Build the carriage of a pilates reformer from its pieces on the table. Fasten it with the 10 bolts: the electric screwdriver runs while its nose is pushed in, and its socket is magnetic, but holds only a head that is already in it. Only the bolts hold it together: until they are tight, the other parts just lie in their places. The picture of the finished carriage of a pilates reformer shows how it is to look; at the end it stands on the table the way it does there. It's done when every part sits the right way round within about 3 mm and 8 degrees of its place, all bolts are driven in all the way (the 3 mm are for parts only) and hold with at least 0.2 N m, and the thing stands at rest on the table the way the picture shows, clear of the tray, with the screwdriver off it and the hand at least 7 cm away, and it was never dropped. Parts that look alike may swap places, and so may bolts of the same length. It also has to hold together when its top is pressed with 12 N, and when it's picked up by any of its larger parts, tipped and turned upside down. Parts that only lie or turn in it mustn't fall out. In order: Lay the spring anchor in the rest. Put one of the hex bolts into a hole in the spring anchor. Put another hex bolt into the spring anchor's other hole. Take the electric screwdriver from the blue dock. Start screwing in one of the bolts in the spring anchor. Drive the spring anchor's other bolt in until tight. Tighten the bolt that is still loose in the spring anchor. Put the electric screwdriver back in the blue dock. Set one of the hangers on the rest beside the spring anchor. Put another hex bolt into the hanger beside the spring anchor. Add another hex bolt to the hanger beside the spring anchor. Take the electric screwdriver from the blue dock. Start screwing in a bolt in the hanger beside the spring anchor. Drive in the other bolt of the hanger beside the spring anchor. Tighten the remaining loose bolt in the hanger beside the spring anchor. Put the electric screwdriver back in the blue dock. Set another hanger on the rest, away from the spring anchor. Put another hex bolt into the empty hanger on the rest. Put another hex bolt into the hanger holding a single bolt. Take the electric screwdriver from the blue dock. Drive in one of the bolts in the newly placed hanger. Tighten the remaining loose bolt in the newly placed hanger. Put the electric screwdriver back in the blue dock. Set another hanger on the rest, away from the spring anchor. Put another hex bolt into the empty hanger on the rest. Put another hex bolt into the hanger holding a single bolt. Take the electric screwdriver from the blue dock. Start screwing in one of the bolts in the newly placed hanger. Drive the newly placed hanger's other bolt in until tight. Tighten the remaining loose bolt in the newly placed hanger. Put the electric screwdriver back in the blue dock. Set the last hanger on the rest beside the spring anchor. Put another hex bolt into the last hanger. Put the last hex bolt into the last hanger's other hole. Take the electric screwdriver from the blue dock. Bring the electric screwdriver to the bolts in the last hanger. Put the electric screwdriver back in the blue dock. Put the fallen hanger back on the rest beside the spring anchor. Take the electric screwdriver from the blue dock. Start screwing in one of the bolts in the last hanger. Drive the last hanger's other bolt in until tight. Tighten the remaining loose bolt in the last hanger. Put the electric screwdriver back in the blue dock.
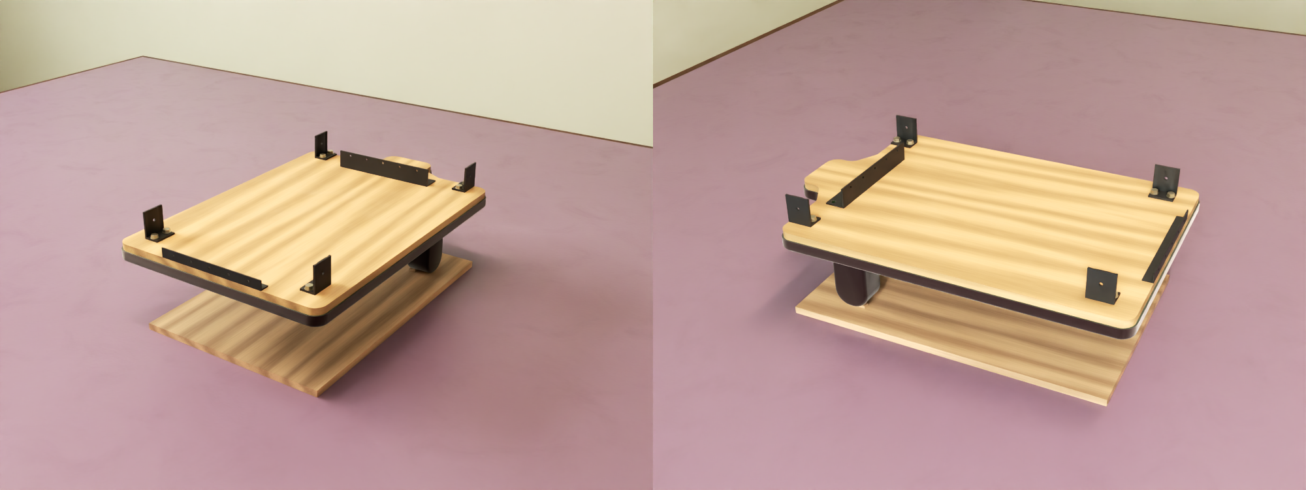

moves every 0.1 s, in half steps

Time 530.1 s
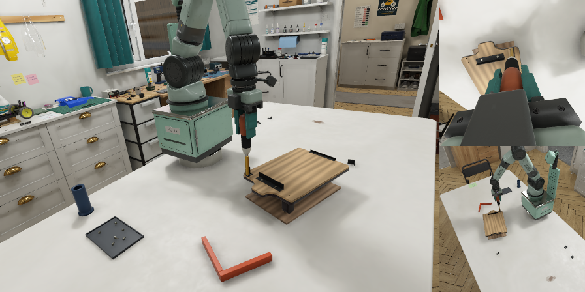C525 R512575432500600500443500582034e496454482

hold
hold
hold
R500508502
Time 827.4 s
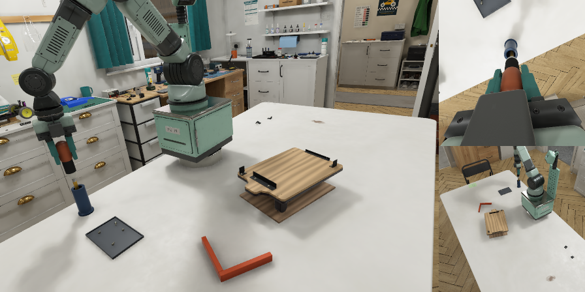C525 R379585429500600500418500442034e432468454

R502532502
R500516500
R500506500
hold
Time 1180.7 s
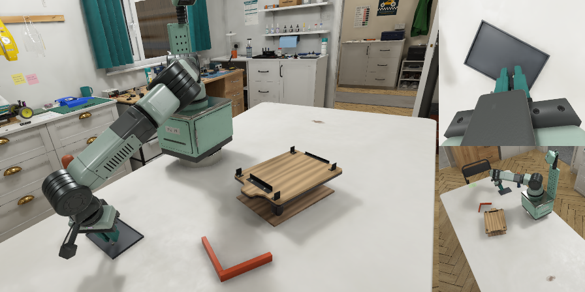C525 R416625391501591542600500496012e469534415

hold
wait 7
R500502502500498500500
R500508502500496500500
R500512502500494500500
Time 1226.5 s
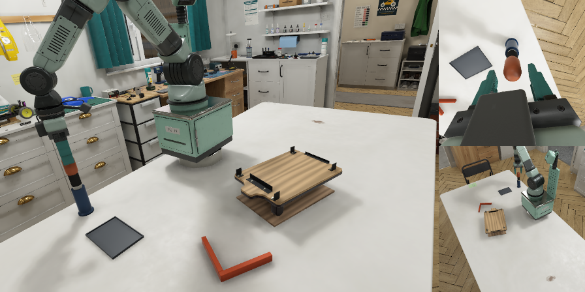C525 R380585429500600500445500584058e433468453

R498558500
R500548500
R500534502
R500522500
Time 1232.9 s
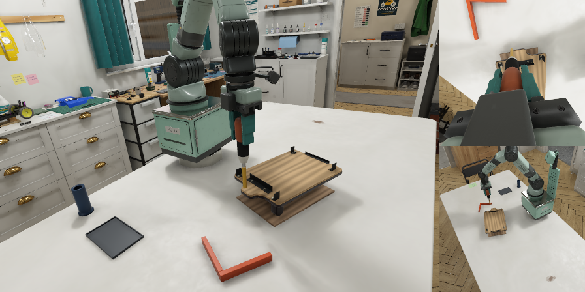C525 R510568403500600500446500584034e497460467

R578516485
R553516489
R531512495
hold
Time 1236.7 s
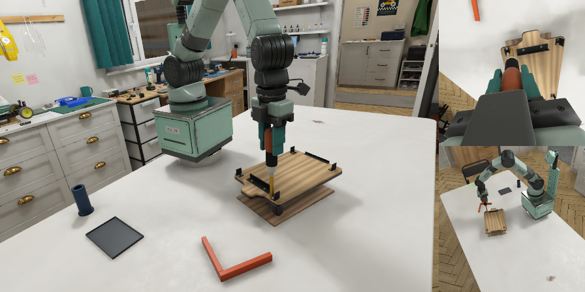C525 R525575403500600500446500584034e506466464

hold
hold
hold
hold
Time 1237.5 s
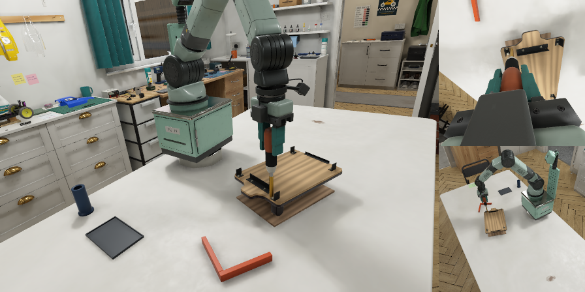C525 R525575403500600500446500584034e506466464

hold
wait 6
R500496500
R500492500
R500488500
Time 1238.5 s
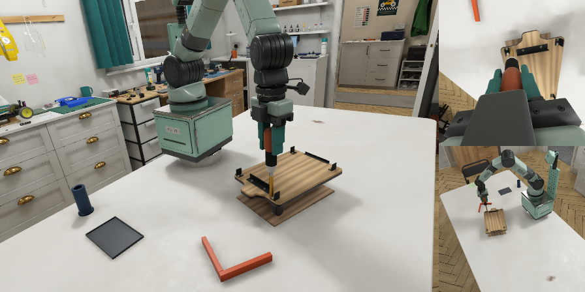C525 R525575403500600500446500584034e506466464

R500486500
R500486496
R501488486
R502492480
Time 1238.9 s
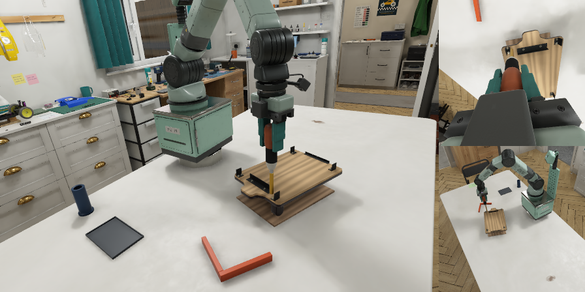C525 R525572402500600500446500584034e505466465

R502498482
R501504488
R501504494
R500504498
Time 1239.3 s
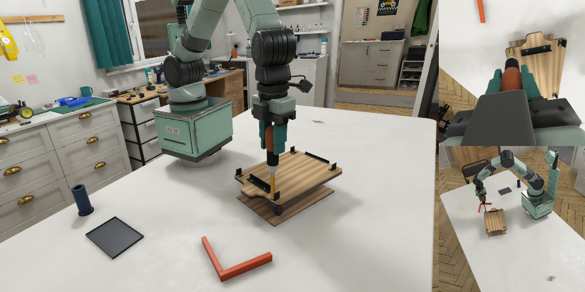C525 R525573399500600500446500584034e506467463

R500502500
hold
R500502500
hold
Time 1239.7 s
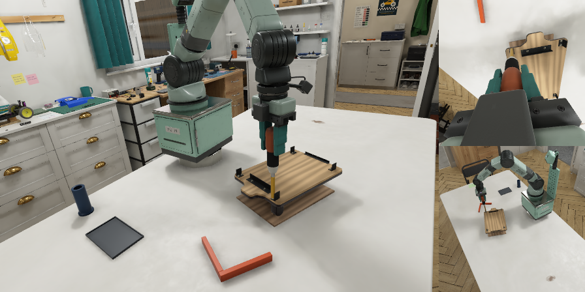C525 R525574399500600500446500584034e506467462

hold
hold
hold
R502498502
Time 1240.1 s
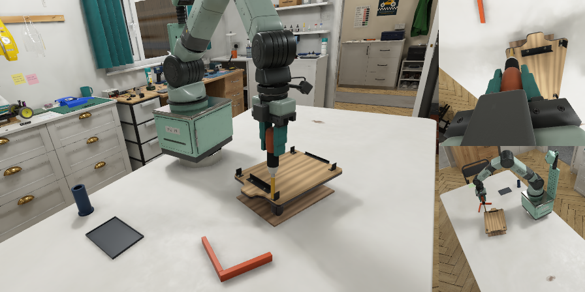C525 R525574399500600500446500584034e506468462

hold
R504498504
hold
hold
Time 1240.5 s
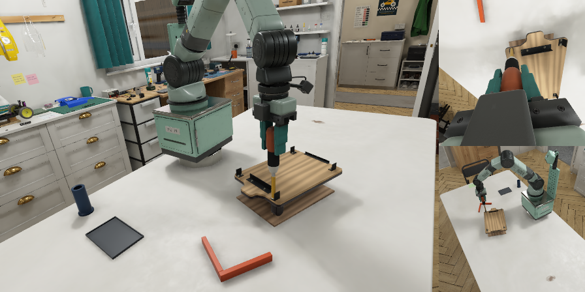C525 R526573399500600500446500584034e506467463

R500500500
hold
hold
R500502500
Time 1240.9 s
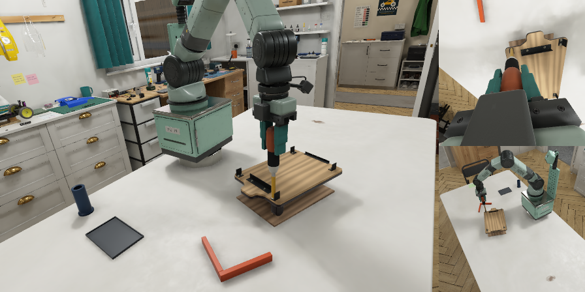C525 R526573399500600500446500584034e506467463

hold
hold
hold
hold
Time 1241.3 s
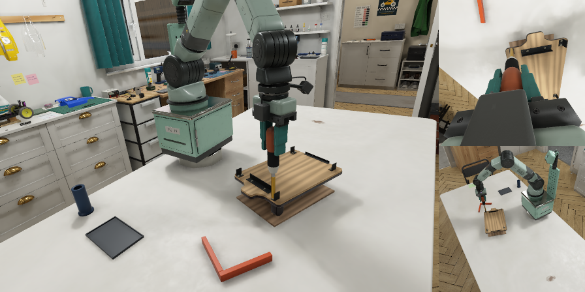C525 R526574399500600499446500584034e506467463

hold
R500500500
hold
hold
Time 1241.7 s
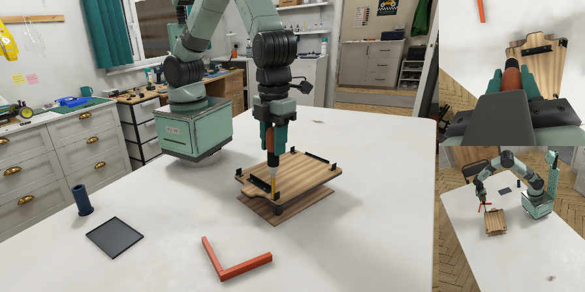C525 R525574399500600500446500584034e506467463

hold
R502498502
hold
R502500502
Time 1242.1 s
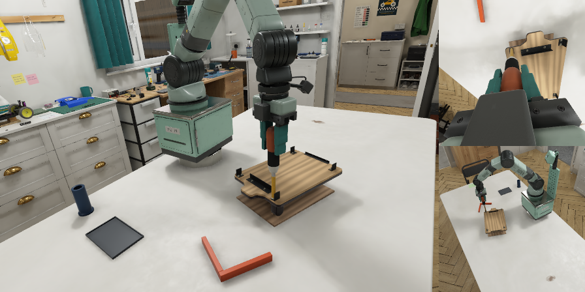C525 R526573399500600500446500584034e506467463

R500500500
hold
hold
hold
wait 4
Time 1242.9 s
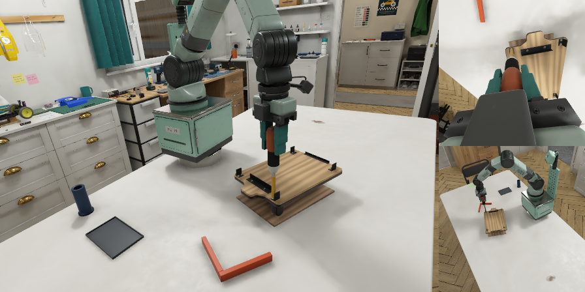C525 R526573399500600500446500584034e506467463

hold
R500502500
R500504500
R500506500
R500510502
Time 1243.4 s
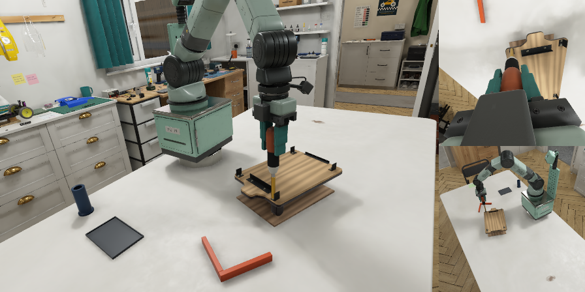C525 R525574399499600499446500584034e506467463

R502510502
R502508502
hold
R502498504
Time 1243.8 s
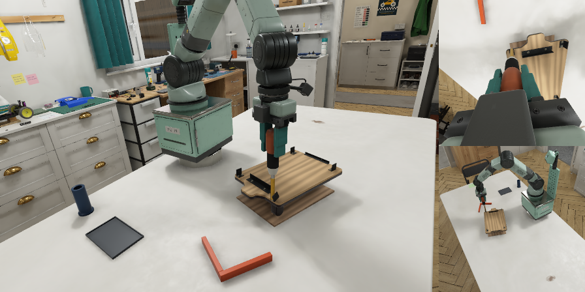C525 R525575399499600499446500584034e507468463

R504494504
hold
R502498500
hold
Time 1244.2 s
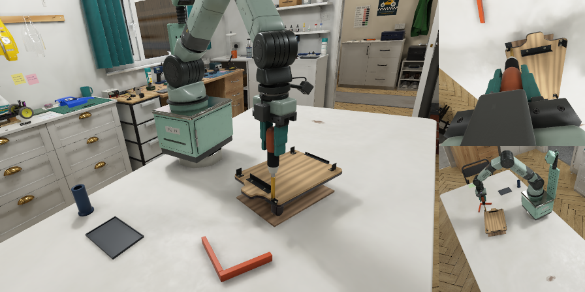C525 R525574399499600500446500584034e506468463

hold
hold
hold
hold
hold
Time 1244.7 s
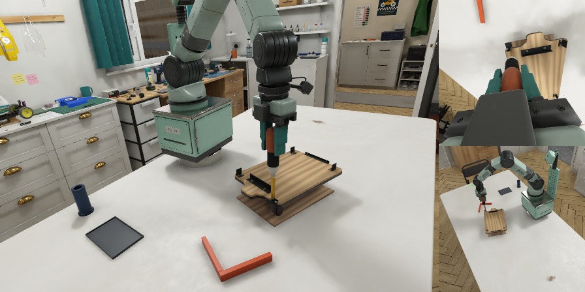C525 R525574399499600500446500584034e506468463

Re506502503
hold
R500498500
hold
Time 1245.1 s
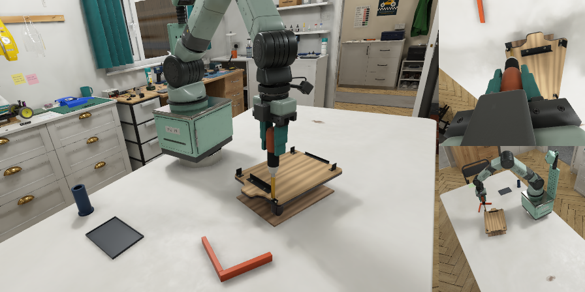C525 R525574399499600500446500584034e507468463

hold
R502498502
hold
hold
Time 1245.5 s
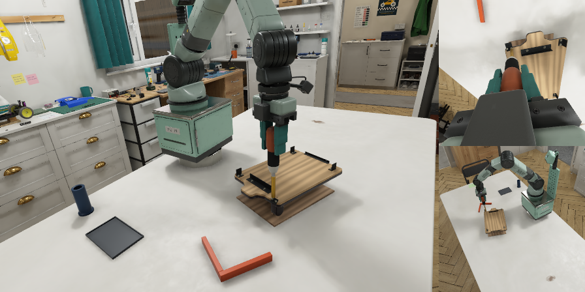C525 R526573399500600500446500584034e507468463

hold
R500500500
hold
hold
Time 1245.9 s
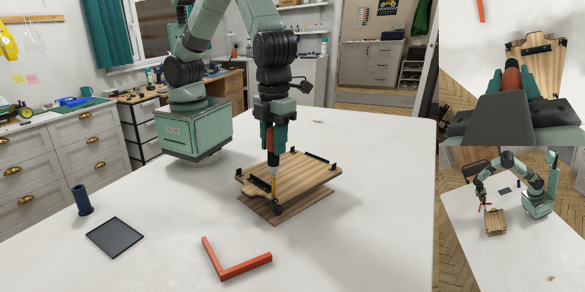C525 R526573399500600500446500584034e507468463

R500500500
hold
hold
hold
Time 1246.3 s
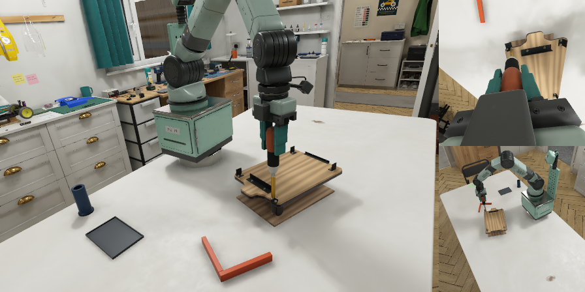C525 R526574399500600500446500584034e507468463

hold
hold
R500502500
R500506500
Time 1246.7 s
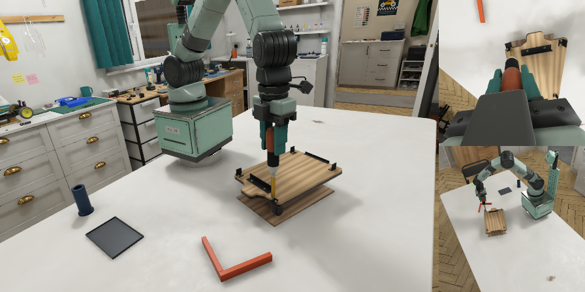C525 R525574399500600500446500584034e507468463

R502508500
R502510502
hold
R502504502
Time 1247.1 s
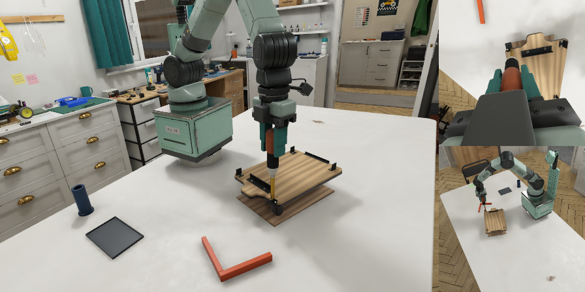C525 R525575399499600499446500584034e508468463

R504498502
R504496502
R502498502
R502498502
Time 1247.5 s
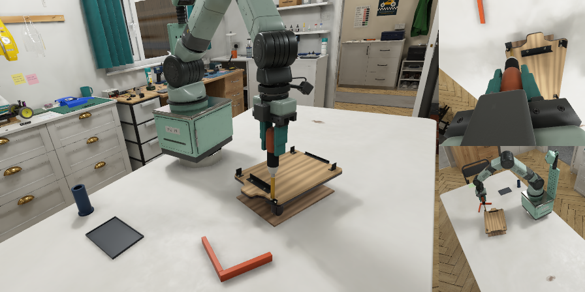C525 R525574399499600499446500584034e508468463

hold
hold
hold
hold
